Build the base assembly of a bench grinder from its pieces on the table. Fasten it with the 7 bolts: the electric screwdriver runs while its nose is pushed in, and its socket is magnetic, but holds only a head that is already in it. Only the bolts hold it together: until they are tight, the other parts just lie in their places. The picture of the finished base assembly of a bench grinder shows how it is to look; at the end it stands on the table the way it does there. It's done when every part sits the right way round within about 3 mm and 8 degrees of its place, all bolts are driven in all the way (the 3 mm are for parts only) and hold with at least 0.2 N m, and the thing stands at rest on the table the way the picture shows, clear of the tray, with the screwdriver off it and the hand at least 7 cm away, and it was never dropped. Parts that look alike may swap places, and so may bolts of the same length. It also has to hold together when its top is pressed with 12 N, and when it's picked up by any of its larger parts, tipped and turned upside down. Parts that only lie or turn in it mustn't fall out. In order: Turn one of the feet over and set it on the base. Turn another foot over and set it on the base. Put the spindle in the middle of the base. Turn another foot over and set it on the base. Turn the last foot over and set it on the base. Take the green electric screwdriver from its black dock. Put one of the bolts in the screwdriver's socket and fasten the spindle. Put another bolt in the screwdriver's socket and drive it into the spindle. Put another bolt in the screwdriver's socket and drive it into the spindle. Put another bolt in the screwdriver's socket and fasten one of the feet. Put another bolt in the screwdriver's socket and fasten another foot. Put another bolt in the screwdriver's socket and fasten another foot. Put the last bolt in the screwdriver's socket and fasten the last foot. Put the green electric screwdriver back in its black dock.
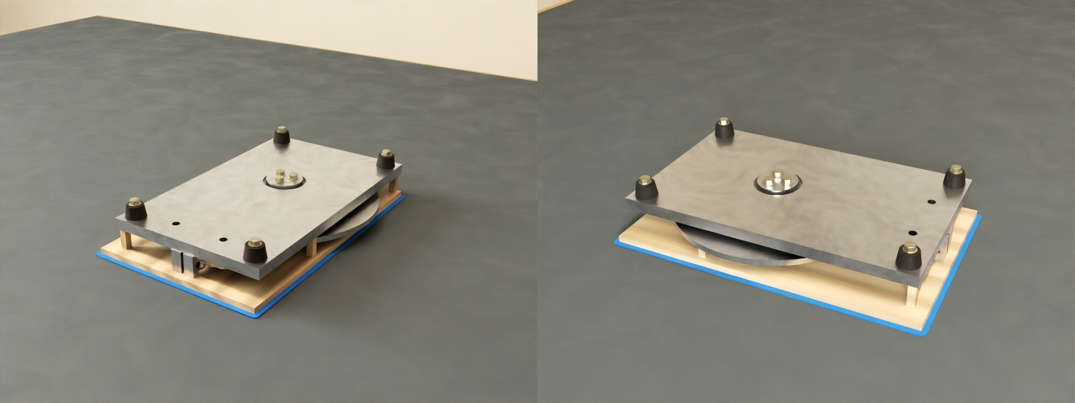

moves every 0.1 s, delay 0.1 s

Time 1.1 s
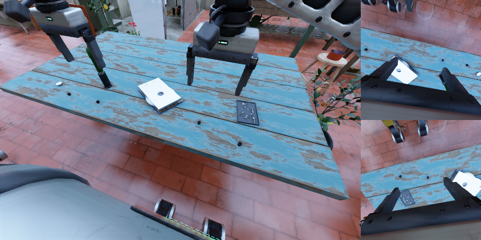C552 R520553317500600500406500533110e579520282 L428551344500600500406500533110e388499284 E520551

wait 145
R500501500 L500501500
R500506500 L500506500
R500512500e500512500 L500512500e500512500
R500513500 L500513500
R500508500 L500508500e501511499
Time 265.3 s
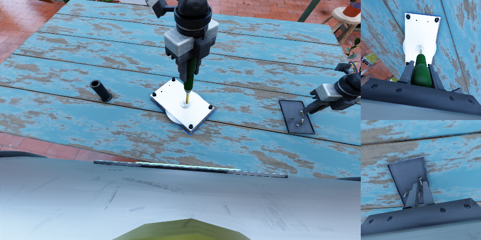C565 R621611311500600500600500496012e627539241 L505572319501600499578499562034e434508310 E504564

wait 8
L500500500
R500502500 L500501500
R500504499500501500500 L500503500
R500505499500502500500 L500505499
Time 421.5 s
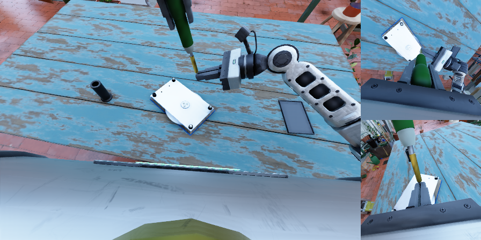C565 R513581328414546521523500597003e606568262 L500544331534594491594466500034e418510307 E504564

L500502499490472502500
L501501499489469503500
L501501500488468503500
L501502500488467503500e499494498
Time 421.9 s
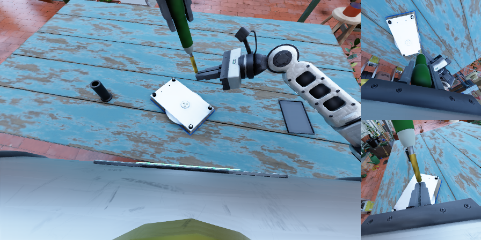C565 R513581328414547521523500597002e606568263 L500544331534593491583474550034e417508306 E504564

L501502500489467503500
L501501499489467503500
L501502500488467503500
L501502500489469502500e500493498
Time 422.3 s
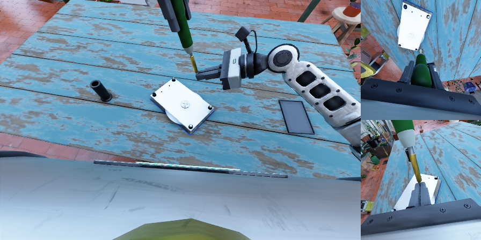C565 R513581328414546521524500597002e606568263 L500544331535593491549490587034e417505305 E504564

L501502500492476502500
L501501499495486501500
L501501500500499500500
L501501500503508499500
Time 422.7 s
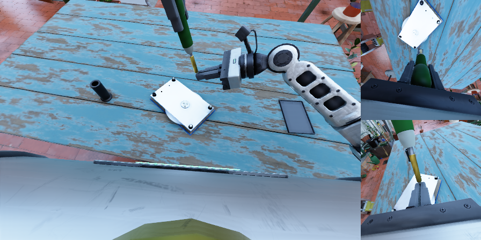C565 R513581328414546521524500597002e607568263 L500544331535593492528498596034e416503304 E504564

L501502500503508499500
hold
L501502500501501500500
hold
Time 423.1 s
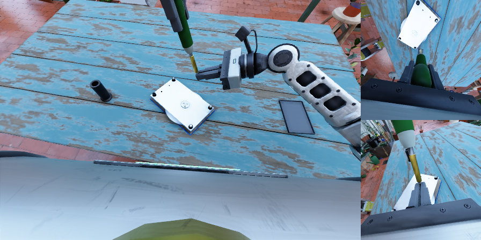C565 R513581328414546521524500597003e607568263 L500544331535593491535496594034e417504305 E504564

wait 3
L500500500
L499496500
L498493501
L497491501
L497491501
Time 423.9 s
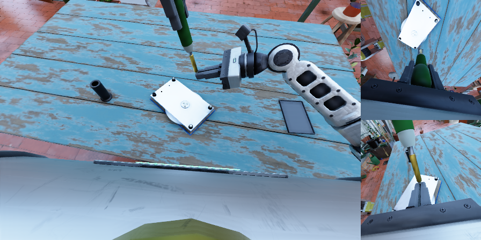C565 R512580328414546521524500597003e606568263 L500543331535593492535495594034e416503305 E504564

L498494500
L500497500
hold
hold
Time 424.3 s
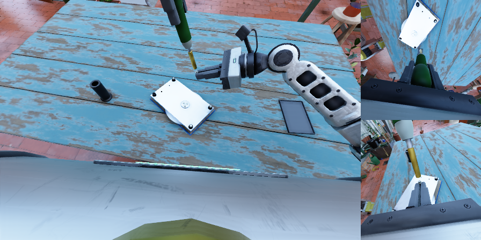C565 R512580328414546521524500597003e606568263 L499541331535593492535495593034e416503304 E504564

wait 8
L500500500
L501501499
L501503498
L502505498
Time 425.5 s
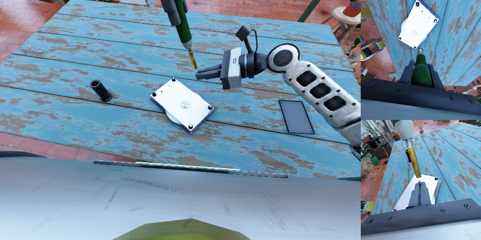C565 R512580328414546521524500597003e606568263 L499541331535593492535495593034e416503304 E504564

L503506499
L503505499
L501504499498496500500
L500502500495485501500e499495499
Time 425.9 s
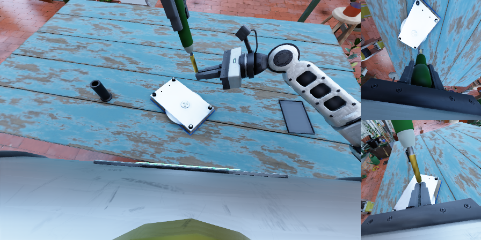C565 R512581328414546521524500597003e606568263 L500544331535593492535495594034e417504305 E504564

L500502500491476502500
L500501500490471503500
L500500500489468503500e501492497
L500500500489467503500
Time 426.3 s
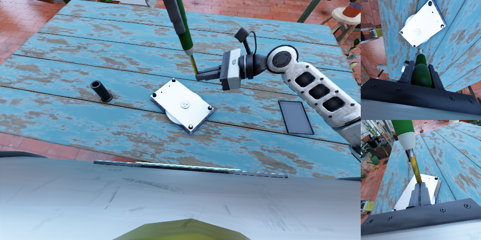C565 R512581328414546521523500597002e606568262 L500545331535593492505507600034e416503304 E504564

L500500500489468503500
L500500500489468503500e502491498
L500500500489468503500
L500500499489468503500
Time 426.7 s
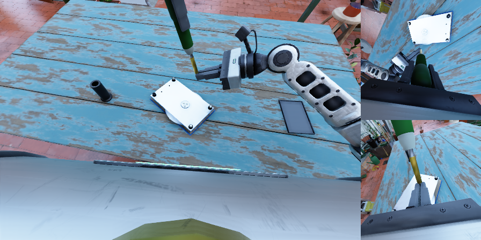C565 R512581328414546521524500597002e606568263 L500545331535593493457523587034e417499303 E504564

L500500500489470503500
L501500500492477502500e503492498
R500499500 L501500500496488501500
L500500500501501500500
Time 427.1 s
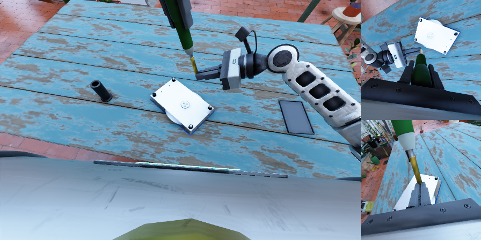C565 R512581328414546521523500597003e606568262 L500545331534594493425532557034e417496302 E504564

L500500500503509499500
hold
hold
hold
